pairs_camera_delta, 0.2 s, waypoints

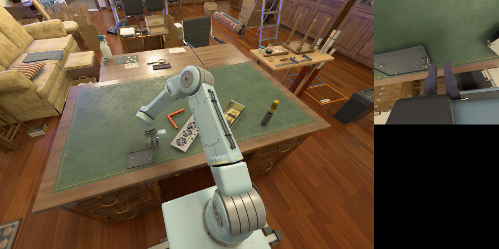R -179 122 835, 10 85 52, 96 -21 17, 12. Base. Camera 1524, 0 -65 -76

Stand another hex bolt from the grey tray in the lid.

position x=-21 y=+7 z=-2 rotation rx=-6.5 ry=+10.8 rz=+11.9 | base forward=+0 left=+0 turn_left=+0.0
